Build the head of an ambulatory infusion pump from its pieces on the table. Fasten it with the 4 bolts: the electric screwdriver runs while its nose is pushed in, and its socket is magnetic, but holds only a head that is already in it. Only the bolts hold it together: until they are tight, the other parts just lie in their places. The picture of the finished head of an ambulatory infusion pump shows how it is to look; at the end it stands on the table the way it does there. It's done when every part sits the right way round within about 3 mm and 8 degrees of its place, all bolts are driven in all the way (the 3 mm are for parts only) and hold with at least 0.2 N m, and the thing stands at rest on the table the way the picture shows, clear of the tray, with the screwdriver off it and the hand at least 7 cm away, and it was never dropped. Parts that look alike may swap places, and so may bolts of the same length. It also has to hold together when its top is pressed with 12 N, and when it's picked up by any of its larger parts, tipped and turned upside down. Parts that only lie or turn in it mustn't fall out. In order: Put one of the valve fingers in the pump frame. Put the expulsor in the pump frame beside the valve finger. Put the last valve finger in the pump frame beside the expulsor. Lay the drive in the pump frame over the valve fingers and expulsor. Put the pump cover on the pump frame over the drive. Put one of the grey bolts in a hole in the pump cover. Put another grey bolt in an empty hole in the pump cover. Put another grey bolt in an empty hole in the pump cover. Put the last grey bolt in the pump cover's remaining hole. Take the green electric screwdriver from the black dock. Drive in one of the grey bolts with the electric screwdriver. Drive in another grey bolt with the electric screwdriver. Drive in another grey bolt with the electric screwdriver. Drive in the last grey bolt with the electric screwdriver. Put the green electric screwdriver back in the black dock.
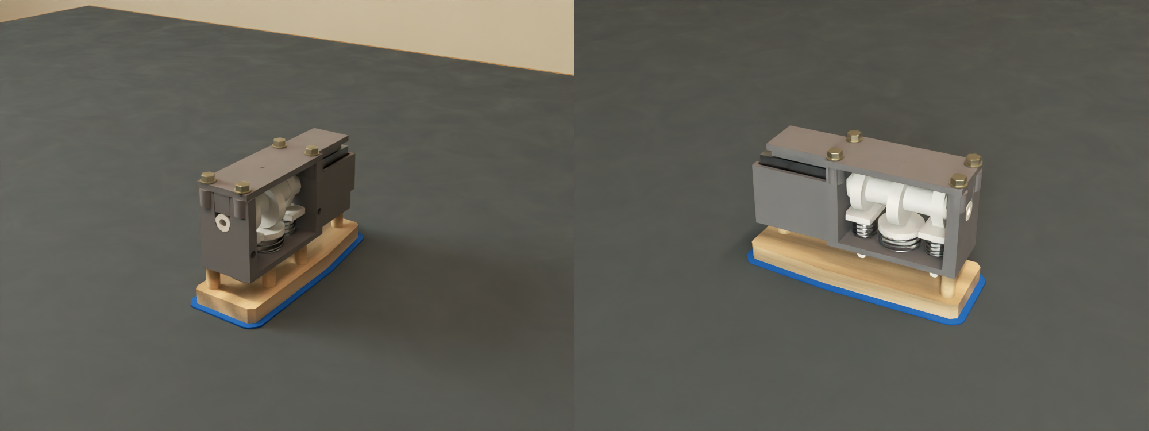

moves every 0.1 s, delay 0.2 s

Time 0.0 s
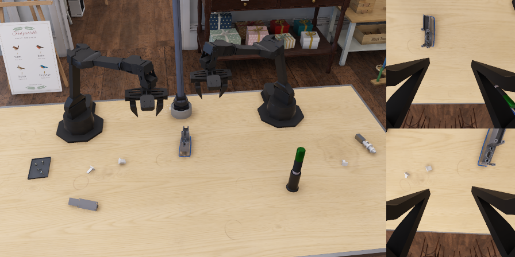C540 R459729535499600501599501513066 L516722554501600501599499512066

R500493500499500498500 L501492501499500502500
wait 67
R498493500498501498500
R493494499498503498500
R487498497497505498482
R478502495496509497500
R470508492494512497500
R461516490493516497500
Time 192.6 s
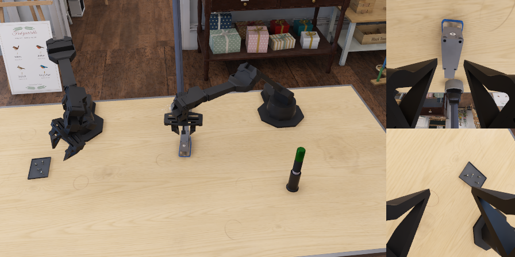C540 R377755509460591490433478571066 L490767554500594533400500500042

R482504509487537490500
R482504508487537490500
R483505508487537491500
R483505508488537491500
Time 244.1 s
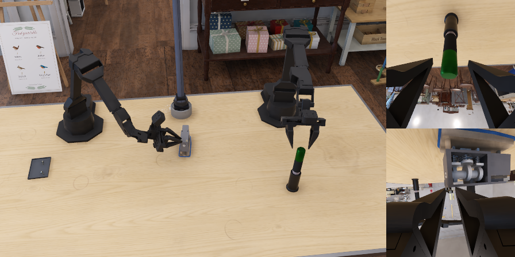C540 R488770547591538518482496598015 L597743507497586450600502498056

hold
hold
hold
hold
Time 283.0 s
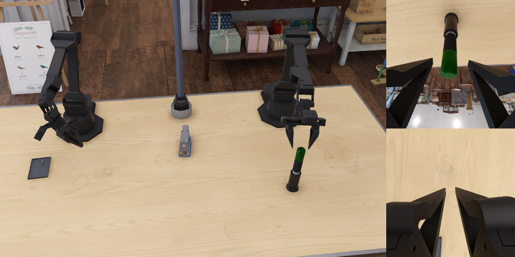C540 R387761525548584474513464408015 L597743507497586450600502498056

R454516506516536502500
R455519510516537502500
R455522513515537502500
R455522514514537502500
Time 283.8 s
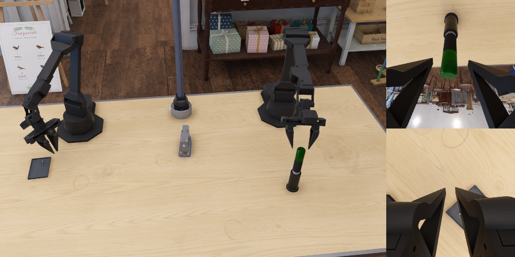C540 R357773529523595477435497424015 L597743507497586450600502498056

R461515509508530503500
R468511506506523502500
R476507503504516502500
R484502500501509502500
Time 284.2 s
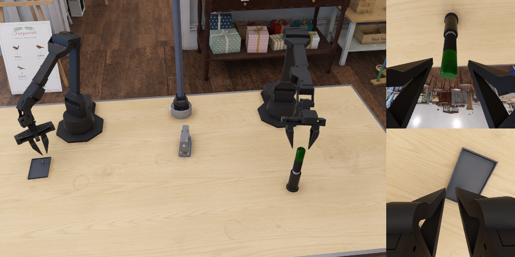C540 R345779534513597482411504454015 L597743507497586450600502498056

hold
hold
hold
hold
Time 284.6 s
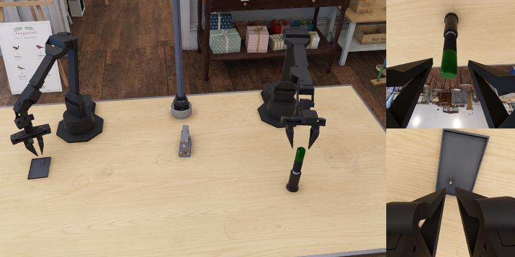C540 R341781535511598484407504464015 L597743507497586450600502498056

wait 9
R496498497
R499503497
R502510497500500500500
R504517497
R506521496
R504519496
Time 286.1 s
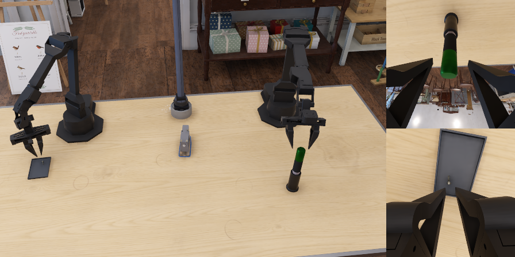C540 R340783534510598484407504464015 L597743507497586450600502498056

R503515496
R502511497
R502507498
hold
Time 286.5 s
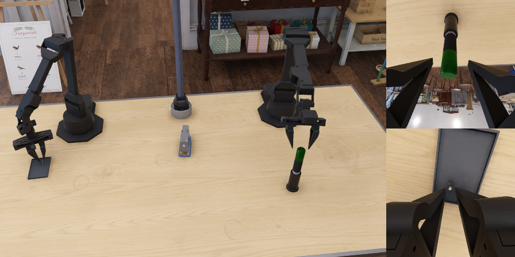C540 R342788534511598484407504464015 L597743507497586450600502498056

hold
hold
R501501499500500500500
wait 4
R501500499500500500485
hold
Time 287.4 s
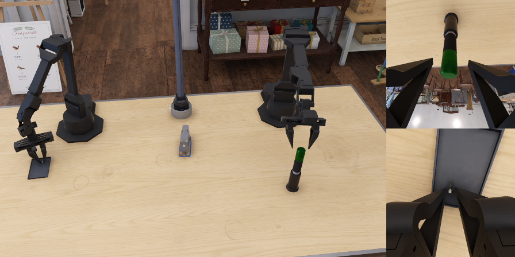C540 R342790533511598484407504464015 L597743507497586450600502498056

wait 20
R500497498499499500500
R498491496498500501500
R497485495498499502500
R498478494498499502500
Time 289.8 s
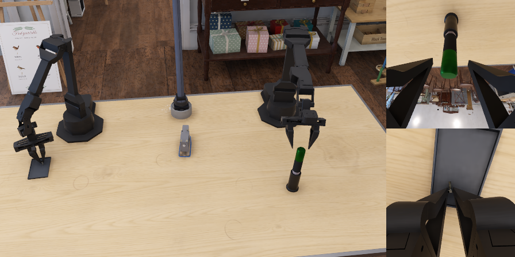C540 R342790533510598484407504465008 L597743507497586450600502498056

R501472492498496503500
R506469492498493503500
R513468491498489504500
R518468491499485506500
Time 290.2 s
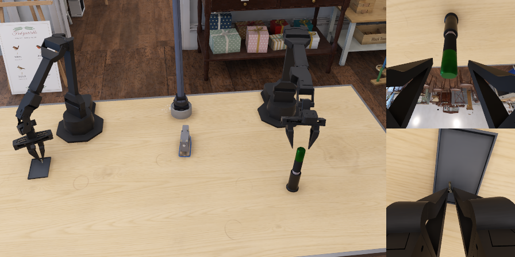C540 R342785533510598484407504463008 L597743507497586450600502498056

R524470489499481507500
R528472489499479508500
R530473488499477509500
R531474488499477509500
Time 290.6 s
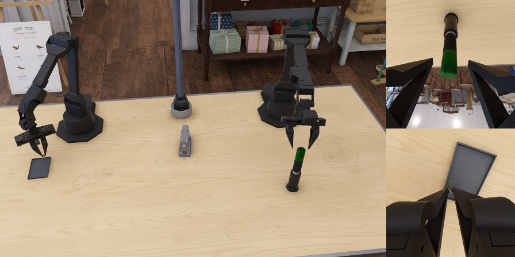C540 R349777531508599487415500448008 L597743507497586450600502498056

R532474488498476509500
R532474487497477510500
R533473487496477510500
R534472487496477510500
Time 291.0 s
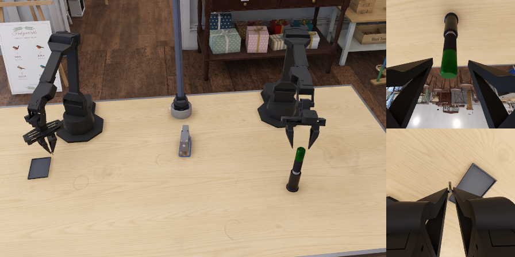C540 R360771529503599489431494428008 L597743507497586450600502498056

R535472488495477510500
R535473489494477509500
R535475490493477509500
R535477493493477509500
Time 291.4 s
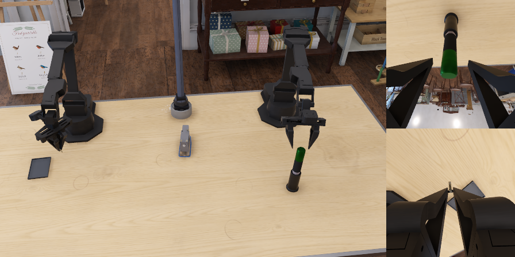C540 R371765527495599487452487413008 L597743507497586450600502498056

R535479496493477508500
R536481499493477508500
R535483501493477507500
R535485502493476507500
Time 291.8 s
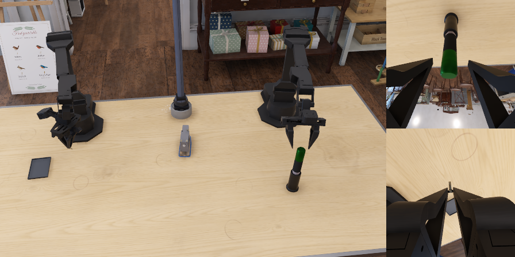C540 R382761526490598481478479405008 L597743507497586450600502498056

R534487503494476507500
R534489503494476507500
R535489503494476507500
R536489503494476507500
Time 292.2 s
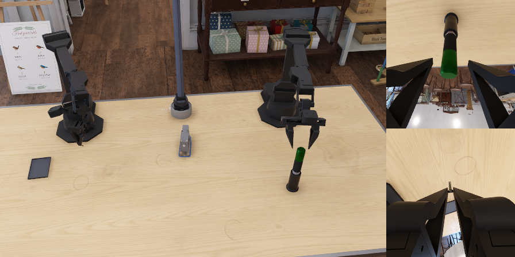C540 R393759528488596474505474404008 L597743507497586450600502498056

R537489503494476507500
R537489503493476506500
R537489503493476505500
R537489503493476505500
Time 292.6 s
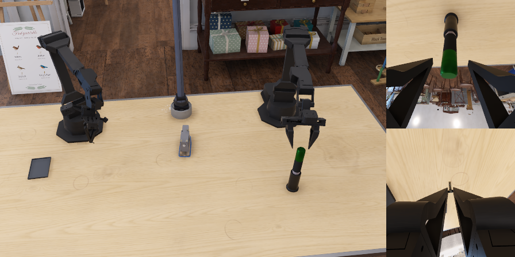C540 R404757530488593466533471410008 L597743507497586450600502498056

R538488502492476505500
R538488503492477505500
R539488503492476505500
R539488504492476504500
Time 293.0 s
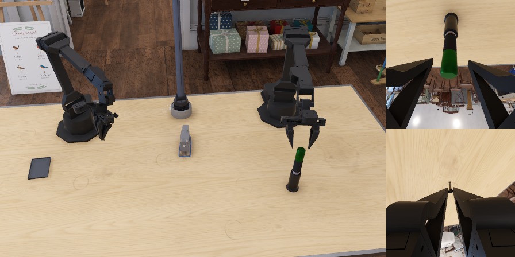C540 R415755532492590457557469424008 L597743507497586450600502498056

R539488504492476504500
R539488505492476504500
R540488505492476504500
R540488505491476503500
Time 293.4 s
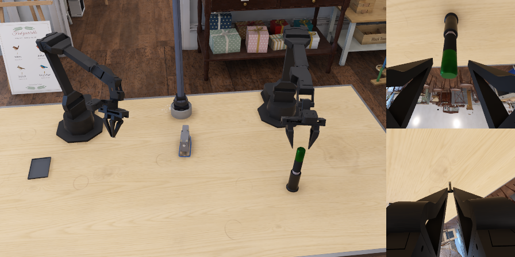C540 R426753535498587450576469443008 L597743507497586450600502498056

R540487505491477503500
R540487505491477503500
R540488506491477503500
R540488507491476502500
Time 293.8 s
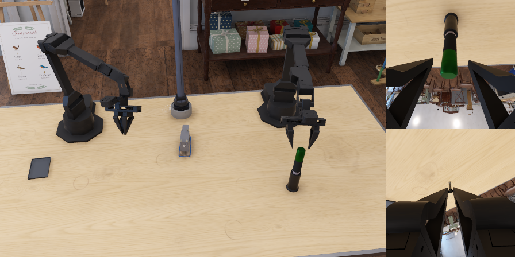C540 R437751537507582444590471468008 L597743507497586450600502498056

R541489509490476502500
R541491511490476501500
R539495515490477501500
R537500519490477502500
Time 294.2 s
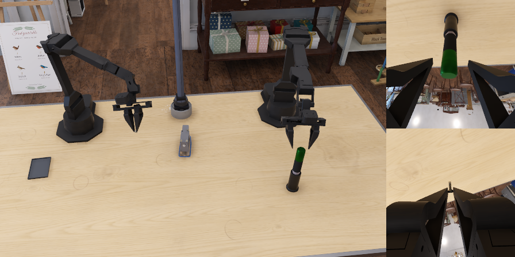C540 R448750540518578440596474494008 L597743507497586450600502498056

R536503522490476502500
R536506525490476502500
R535507526490476502500
R535507526490476501500
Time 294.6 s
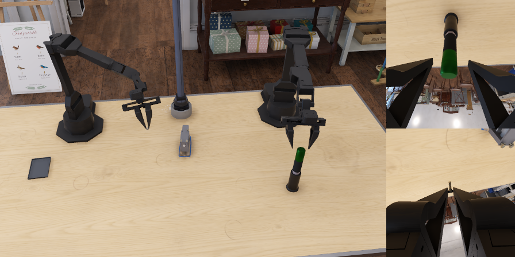C540 R459751546531572438595477521008 L597743507497586450600502498056

R536505526491475501500
R538502526491475500500
R538501527491475500500
R538501527492476500500
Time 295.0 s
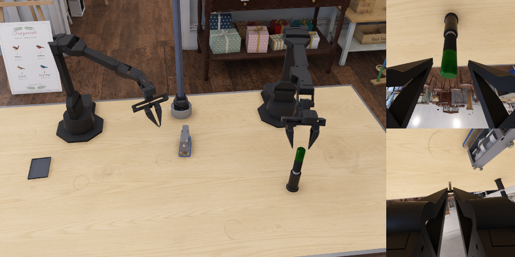C540 R470754554546567442586482547008 L597743507497586450600502498056

R537502527492477500500
R535502524493478500500
R531504521494481500500
R527505516495485499500
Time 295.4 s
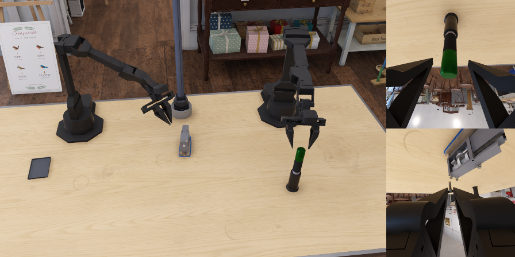C540 R480757562558564449572489569008 L597743507497586450600502498056

R522507509497490499500
R518507504
R514506500
R511503497
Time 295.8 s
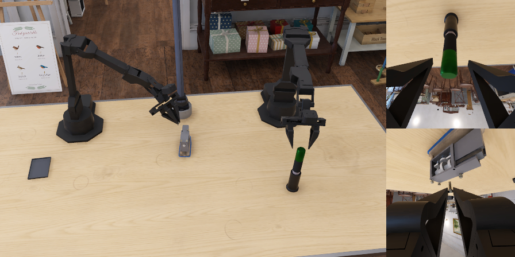C540 R487761567564563456561494579008 L597743507497586450600502498056

R508500496
R507497497
hold
hold
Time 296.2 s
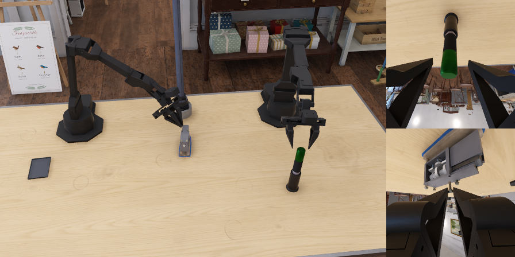C540 R489765567565563457560494580008 L597743507497586450600502498056

R505492499500499498500
hold
R505492499
hold
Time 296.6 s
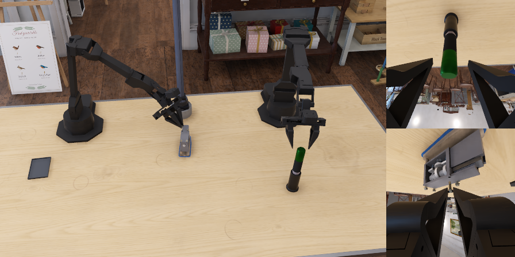C540 R489765567565563457559495581008 L597743507497586450600502498056

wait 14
R505492499
R505494499
R506495498
R507497497
R507497497
R507496497
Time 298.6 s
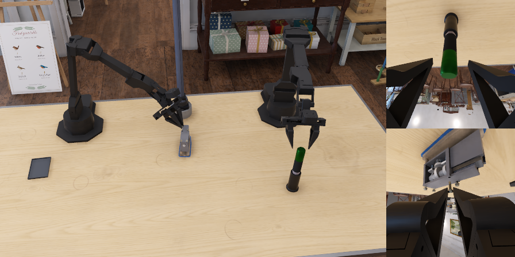C540 R489766567565563457559494581008 L597743507497586450600502498056

R507495498
R506495498500500498500
R506495498
R505495498
